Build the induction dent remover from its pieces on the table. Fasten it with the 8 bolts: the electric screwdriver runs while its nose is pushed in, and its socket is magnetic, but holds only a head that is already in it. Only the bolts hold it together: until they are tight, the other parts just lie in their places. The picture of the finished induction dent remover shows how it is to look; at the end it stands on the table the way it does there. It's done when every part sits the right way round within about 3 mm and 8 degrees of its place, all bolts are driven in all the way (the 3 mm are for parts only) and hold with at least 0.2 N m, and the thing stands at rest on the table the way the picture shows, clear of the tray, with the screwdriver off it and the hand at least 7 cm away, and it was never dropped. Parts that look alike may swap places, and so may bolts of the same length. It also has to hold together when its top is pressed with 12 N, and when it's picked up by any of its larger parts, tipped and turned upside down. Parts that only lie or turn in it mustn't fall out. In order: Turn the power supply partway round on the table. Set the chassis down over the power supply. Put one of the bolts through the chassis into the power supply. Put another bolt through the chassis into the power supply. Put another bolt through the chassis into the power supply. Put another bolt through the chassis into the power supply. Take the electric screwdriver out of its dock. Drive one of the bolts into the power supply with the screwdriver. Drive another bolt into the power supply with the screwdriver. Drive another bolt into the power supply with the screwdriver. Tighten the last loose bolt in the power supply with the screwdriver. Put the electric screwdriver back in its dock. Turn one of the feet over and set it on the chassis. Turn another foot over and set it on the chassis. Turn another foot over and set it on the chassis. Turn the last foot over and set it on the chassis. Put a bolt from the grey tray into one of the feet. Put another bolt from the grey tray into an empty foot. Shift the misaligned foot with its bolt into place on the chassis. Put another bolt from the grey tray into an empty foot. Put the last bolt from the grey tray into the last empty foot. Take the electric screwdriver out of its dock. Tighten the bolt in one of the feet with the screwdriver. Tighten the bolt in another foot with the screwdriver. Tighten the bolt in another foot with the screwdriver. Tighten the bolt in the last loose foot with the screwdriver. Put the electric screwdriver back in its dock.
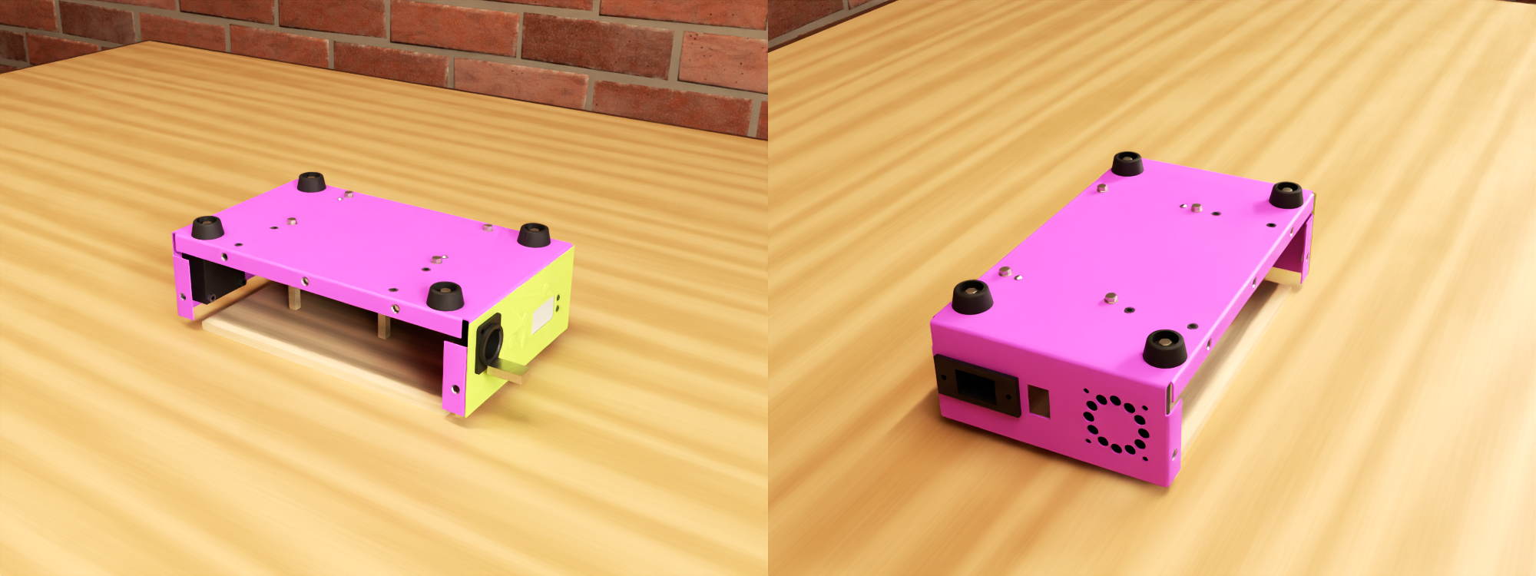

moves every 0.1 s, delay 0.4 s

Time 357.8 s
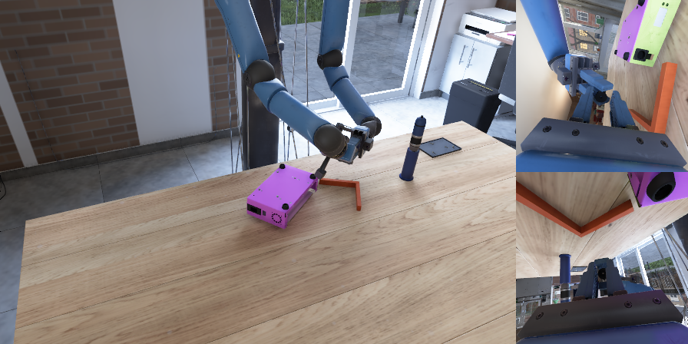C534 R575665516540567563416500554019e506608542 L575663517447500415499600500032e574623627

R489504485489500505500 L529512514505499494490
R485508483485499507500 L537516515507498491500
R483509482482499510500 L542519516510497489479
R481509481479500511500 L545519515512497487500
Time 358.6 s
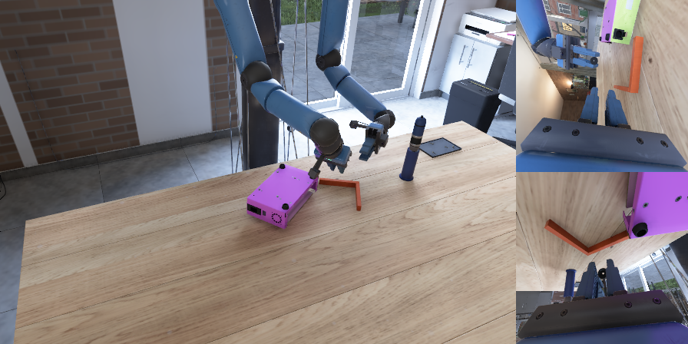C534 R566669505530586542415504553019e503611546 L596672529452520415515598514011e573623626

R482500480480502509500 L549511524515499488503
R483498479479501510500 L548511524517499488500
R482496479478500512500 L549510524519499487500
R481493479476499514500 L550508523521497486496
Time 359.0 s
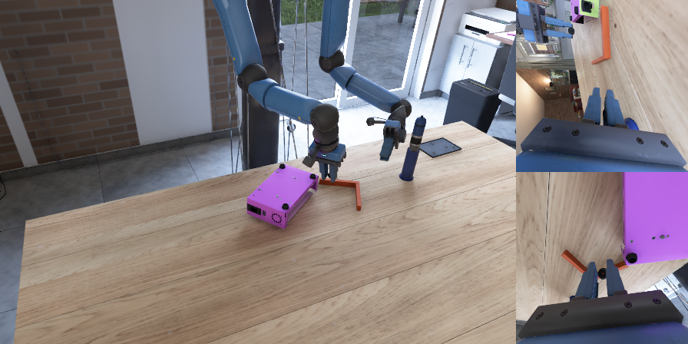C534 R559672497517598513415507553019e500614552 L615677537460541418530590531011e576623623

R479490479474497516500 L551506522522495486500
R475489483474497517500 L550505523521494485500
R470490488475497517500 L550503524520494483506
R462492494479498515500 L551502525518493483500
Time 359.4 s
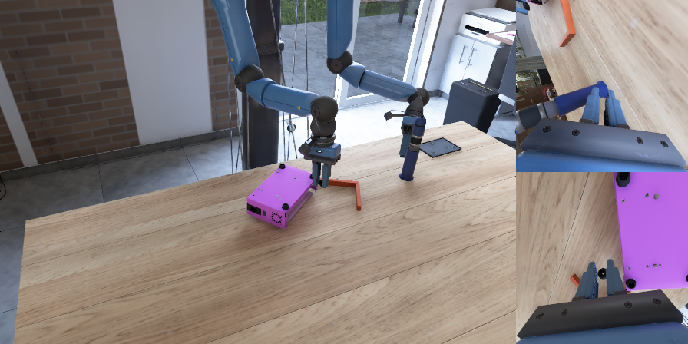C534 R551671488502598481415511551019e498617558 L636682548471567432544573552014e584622620

R456496500485499513500 L550501525516492483500
R453500507491500509500 L547501526513493483500
R453503513497501505500 L542501525509493484500
R454506517503503502500 L538501523506493484500
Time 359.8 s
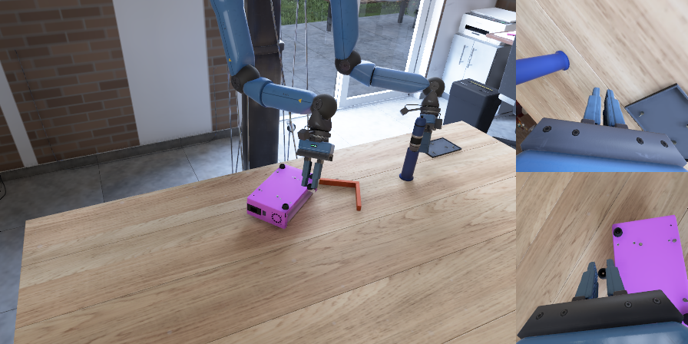C534 R538667480479578442410508542019e491621569 L661685560496591458552538577010e592621616

R460507518505503499500 L533500520504494485500
R471509515505502498500 L525503515503495488500
R481510510504502499500 L516506509502497492500
R491508504 L509505504501498496500
